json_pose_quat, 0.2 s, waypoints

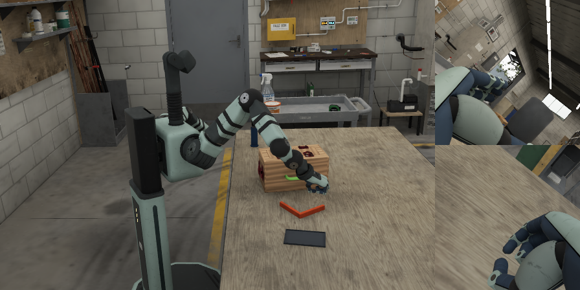R 403 -521 143, 14 25 -96, 87 -50 0, 2, tips 15 29 90, 15 51 92, 5 37 62, -8 34 56. L 640 397 194, 59 -75 30, -72 -66 -22, 81, tips 13 11 103, 18 -89 104, 4 -90 105, -10 -90 102. Base. Camera -539 -1699 892, 39 85 -34, 90 -43 -5
{"right": {"position": [0.403, -0.521, 0.143], "rotation": [0.075, -0.856, -0.496, -0.127], "gripper": 0.002, "thumb": [0.015, 0.029, 0.090], "index": [0.015, 0.051, 0.092], "middle": [0.005, 0.037, 0.062], "ring": [-0.008, 0.034, 0.056]}, "left": {"position": [0.640, 0.397, 0.194], "rotation": [0.266, 0.500, -0.318, 0.760], "gripper": 0.081, "thumb": [0.013, 0.011, 0.103], "index": [0.018, -0.089, 0.104], "middle": [0.004, -0.090, 0.105], "ring": [-0.010, -0.090, 0.102]}, "base": [0.000, 0.000, 0.000]}

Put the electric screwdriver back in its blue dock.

{"right": {"position": [0.403, -0.522, 0.143]}, "left": {"position": [0.629, 0.409, 0.189], "rotation": [0.267, 0.499, -0.318, 0.761], "thumb": [0.012, 0.011, 0.102]}}
